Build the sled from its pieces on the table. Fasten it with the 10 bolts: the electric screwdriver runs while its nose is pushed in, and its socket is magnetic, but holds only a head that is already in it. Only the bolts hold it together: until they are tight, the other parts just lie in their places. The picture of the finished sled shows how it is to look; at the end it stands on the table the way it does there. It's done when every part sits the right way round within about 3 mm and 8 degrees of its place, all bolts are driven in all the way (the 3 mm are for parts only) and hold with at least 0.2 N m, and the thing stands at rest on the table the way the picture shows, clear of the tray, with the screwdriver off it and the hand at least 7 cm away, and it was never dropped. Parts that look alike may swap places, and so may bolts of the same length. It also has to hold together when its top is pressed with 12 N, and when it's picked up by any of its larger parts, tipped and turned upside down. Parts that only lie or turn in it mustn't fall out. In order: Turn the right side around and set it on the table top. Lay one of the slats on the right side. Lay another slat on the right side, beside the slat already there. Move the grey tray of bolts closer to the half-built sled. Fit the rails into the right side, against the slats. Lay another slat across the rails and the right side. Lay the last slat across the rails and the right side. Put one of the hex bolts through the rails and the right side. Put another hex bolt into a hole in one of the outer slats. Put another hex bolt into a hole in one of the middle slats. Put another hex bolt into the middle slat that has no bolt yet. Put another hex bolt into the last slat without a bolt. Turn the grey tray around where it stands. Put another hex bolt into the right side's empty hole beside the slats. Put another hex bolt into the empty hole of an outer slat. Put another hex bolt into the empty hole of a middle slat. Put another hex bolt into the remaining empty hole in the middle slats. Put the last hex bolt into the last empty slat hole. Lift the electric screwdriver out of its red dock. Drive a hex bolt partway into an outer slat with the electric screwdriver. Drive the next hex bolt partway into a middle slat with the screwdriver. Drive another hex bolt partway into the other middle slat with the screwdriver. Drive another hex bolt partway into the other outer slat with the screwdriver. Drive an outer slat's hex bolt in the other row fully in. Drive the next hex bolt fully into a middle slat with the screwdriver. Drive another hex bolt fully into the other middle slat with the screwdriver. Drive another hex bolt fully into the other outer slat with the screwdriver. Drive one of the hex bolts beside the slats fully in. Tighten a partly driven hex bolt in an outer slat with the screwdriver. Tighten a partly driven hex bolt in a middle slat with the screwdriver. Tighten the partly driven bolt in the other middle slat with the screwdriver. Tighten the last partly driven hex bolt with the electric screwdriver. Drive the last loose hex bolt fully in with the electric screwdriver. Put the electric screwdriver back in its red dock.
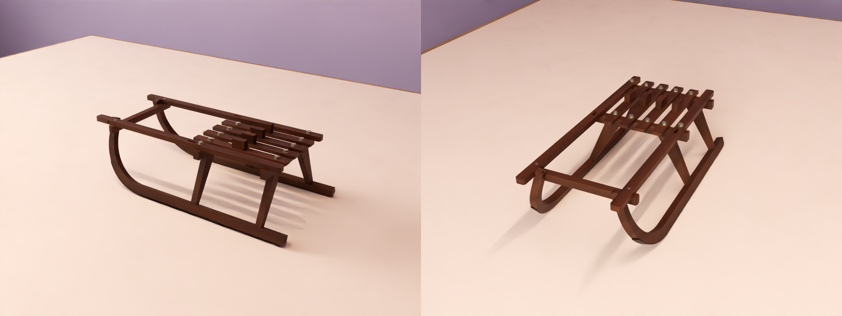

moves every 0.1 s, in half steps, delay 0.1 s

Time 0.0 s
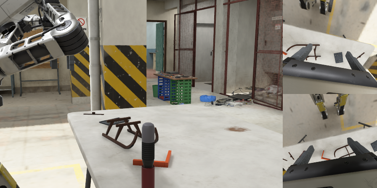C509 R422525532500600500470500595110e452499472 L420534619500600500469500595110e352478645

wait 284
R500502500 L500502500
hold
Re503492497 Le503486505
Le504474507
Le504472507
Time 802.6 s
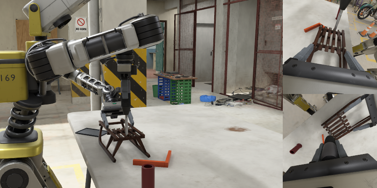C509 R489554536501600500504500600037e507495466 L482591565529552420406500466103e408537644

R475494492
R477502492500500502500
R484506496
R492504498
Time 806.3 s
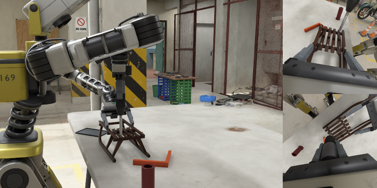C509 R484555534500600501504499600037e507495465 L482591565529552420406500466103e408537644

hold
hold
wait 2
R500502500498500500500
hold
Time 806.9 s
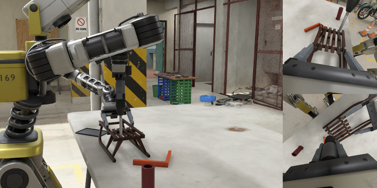C509 R484555534501600501504499600037e507495465 L482591565529552420406500466103e408537644

R500506500
R502508500500500500500
R502510500
R502510500
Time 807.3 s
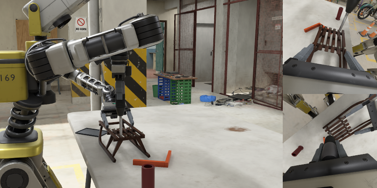C509 R484556534501600500504499600037e507495466 L482591565529552420406500466103e408537644

R500508500
R500508502
hold
hold
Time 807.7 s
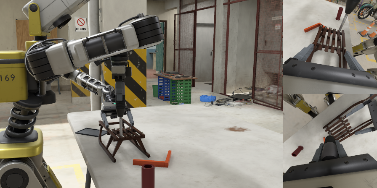C509 R484556534501600500504500600037e507495466 L482591565529552420406500466103e408537644

hold
hold
hold
hold
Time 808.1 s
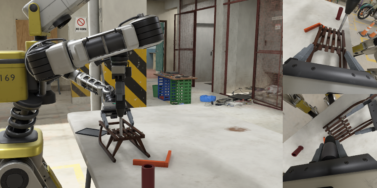C509 R484556534501600500504500600037e507495466 L482591565529552420406500466103e408537644

hold
hold
hold
hold
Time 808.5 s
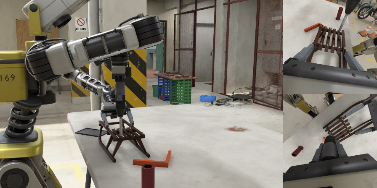C509 R484556534501600500504500600037e507495466 L482591565529552420406500466103e408537644

hold
hold
hold
hold
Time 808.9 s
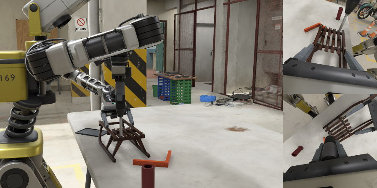C509 R484556534501600500504500600037e507495466 L482591565529552420406500466103e408537644

hold
hold
hold
hold
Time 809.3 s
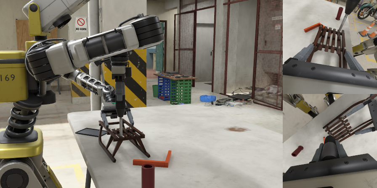C509 R484556534501600500504500600037e507495466 L482591565529552420406500466103e408537644

hold
hold
hold
hold
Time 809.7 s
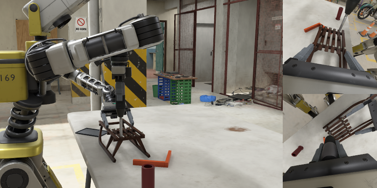C509 R484556534501600500504500600037e507495466 L482591565529552420406500466103e408537644

hold
hold
hold
hold
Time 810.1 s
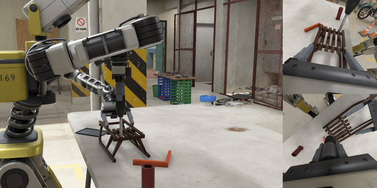C509 R484556534501600500504500600037e507496466 L482591565529552420406500466103e408537644

hold
hold
hold
hold
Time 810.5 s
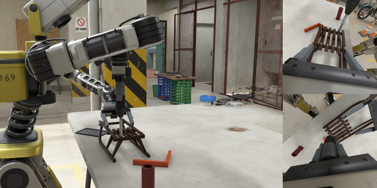C509 R484556534501600500504500600037e507496466 L482591565529552420406500466103e408537644

hold
hold
hold
hold
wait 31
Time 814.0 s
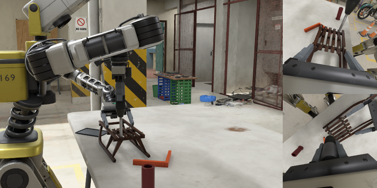C509 R484556534501600500504500600037e507496466 L482591565529552420406500466103e408537644

hold
hold
hold
hold
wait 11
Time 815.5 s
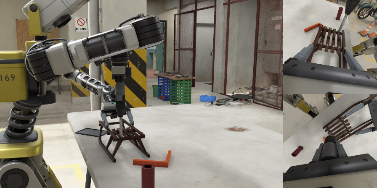C509 R484556534501600500504500600037e507496466 L482591565529552420406500466103e408537644

hold
hold
hold
hold
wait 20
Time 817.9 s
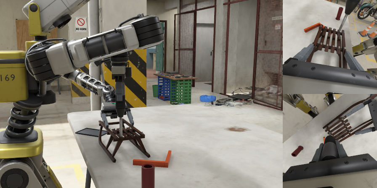C509 R484556534501600500504500600037e507496466 L482591565529552420406500466103e408537644

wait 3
R502498500
R502486500e497488497
R501478502
R500472502
R502470509
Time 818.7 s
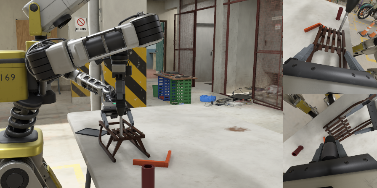C509 R484554534501600501504499600037e507494465 L482591565529552420406500466103e408537644

R508462527
R513464548
R518482568
R521496581
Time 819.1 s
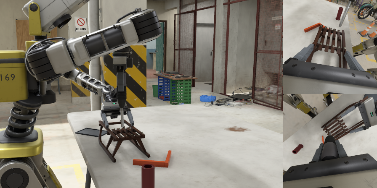C509 R485547540501600500504500600037e506491470 L482591565529552420406500466103e408537644

R524500586
R522504578
R516518560
R511528538
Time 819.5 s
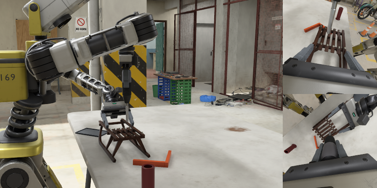C509 R490547557500600500504500600037e503493486 L482591565529552420406500466103e408537644

R506528518e498510516
R503520505
hold
hold
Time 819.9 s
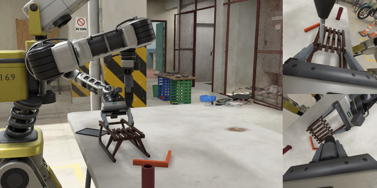C509 R491553563501600500504499600037e503495491 L482591565529552420406500466103e408537644

hold
hold
hold
hold
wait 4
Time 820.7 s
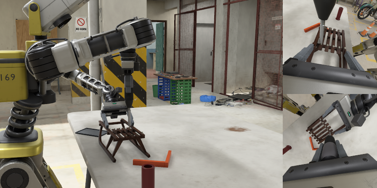C509 R491553562501600501504499600037e503495491 L482591565529552420406500466103e408537644

hold
hold
hold
hold
hold
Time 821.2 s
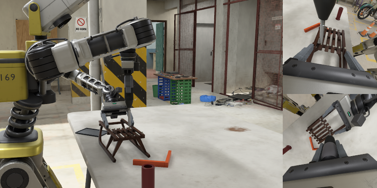C509 R491553562501600501504499600037e503495491 L482591565529552420406500466103e408537644

hold
hold
hold
hold
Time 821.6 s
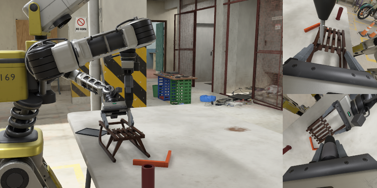C509 R491553562501600501504499600037e503495491 L482591565529552420406500466103e408537644

hold
hold
hold
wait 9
R500500502498500501500
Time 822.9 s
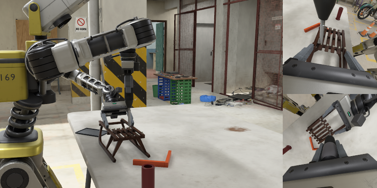C509 R491553562501600501504499600037e503495491 L482591565529552420406500466103e408537644

R500502502
R502504500
R502502500
R500502500
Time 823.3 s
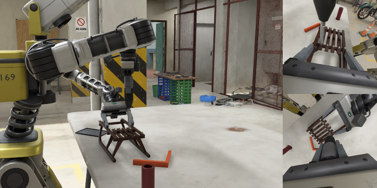C509 R491554563500600499504501600037e503496492 L482591565529552420406500466103e408537644

R500504500
R500504500
R500506500
R500510500
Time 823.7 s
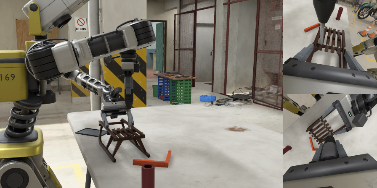C509 R491555563500600500504500600037e503496492 L482591565529552420406500466103e408537644

R500512500
R500512500
R500512500
hold
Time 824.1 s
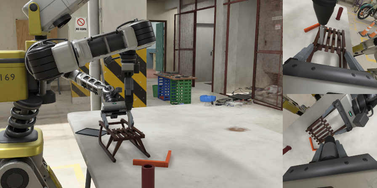C509 R491556563501600499504501600037e503497492 L482591565529552420406500466103e408537644

R500508500500500500500
hold
hold
hold
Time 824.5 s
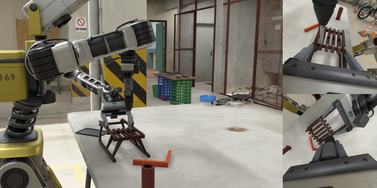C509 R491556563501600499504501600037e503497492 L482591565529552420406500466103e408537644

hold
hold
hold
hold
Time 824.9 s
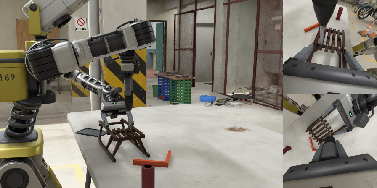C509 R491556563501600499504501600037e503497492 L482591565529552420406500466103e408537644

hold
hold
hold
hold
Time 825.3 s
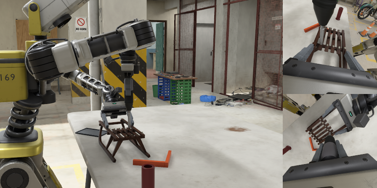C509 R491556563501600499504501600037e503497492 L482591565529552420406500466103e408537644

hold
hold
hold
hold
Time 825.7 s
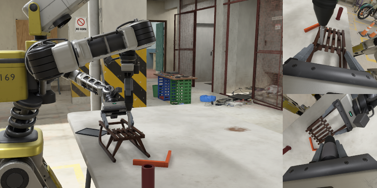C509 R491556563501600499504501600037e503497492 L482591565529552420406500466103e408537644

hold
hold
hold
hold
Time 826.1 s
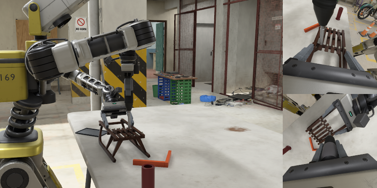C509 R491556563501600499504501600037e503497492 L482591565529552420406500466103e408537644

hold
hold
hold
R502508500
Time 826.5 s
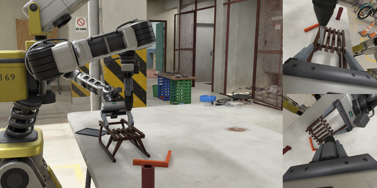C509 R491556563501600499504501600037e503497492 L482591565529552420406500466103e408537644

R502510500
R502510500
hold
hold
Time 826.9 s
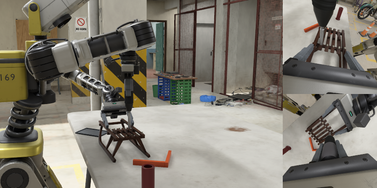C509 R491557563501600499504501600037e503497492 L482591565529552420406500466103e408537644

R500508500
hold
hold
R502508500
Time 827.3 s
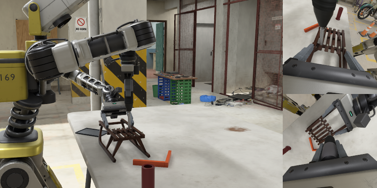C509 R491557563501600499504501600037e503497492 L482591565529552420406500466103e408537644

hold
hold
R500508500
hold
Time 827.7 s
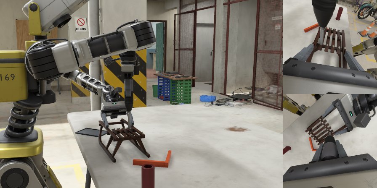C509 R491557563501600499504501600037e503497492 L482591565529552420406500466103e408537644

hold
R502508500
hold
hold
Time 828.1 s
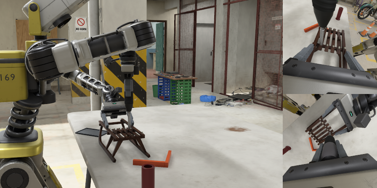C509 R491557563501600499504501600037e503497492 L482591565529552420406500466103e408537644

hold
hold
hold
R500508500
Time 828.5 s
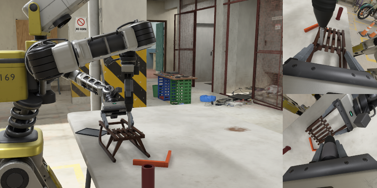C509 R491557563501600499504501600037e503497492 L482591565529552420406500466103e408537644

hold
hold
R502510500
hold
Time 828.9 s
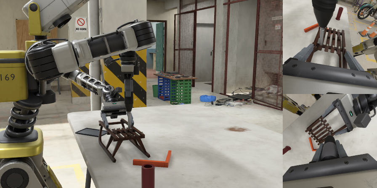C509 R491557563501600499504501600037e503497492 L482591565529552420406500466103e408537644

hold
hold
hold
hold
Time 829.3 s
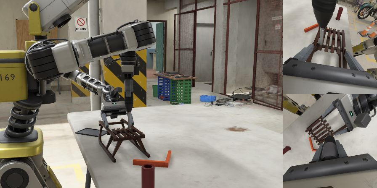C509 R491557563501600499504501600037e503498492 L482591565529552420406500466103e408537644

hold
hold
hold
hold
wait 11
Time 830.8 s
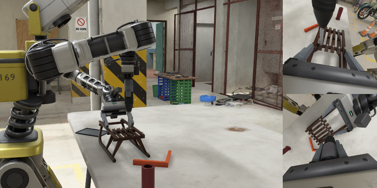C509 R491557563501600499504501600037e503498492 L482591565529552420406500466103e408537644

hold
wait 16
R500500500
R500486500
R500480500
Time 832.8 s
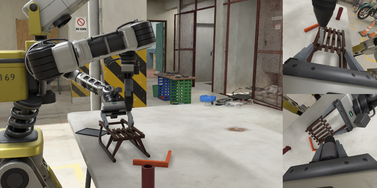C509 R491556563501600499504501600037e503497492 L482591565529552420406500466103e408537644

R500476500
R493478496
R479486493
R475496492502500500500
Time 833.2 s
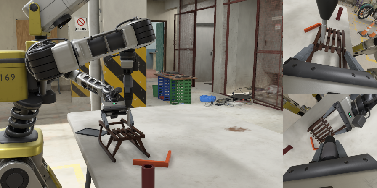C509 R490553562501600499504501600037e503495491 L482591565529552420406500466103e408537644

R479504493
R489506495
hold
R500498500
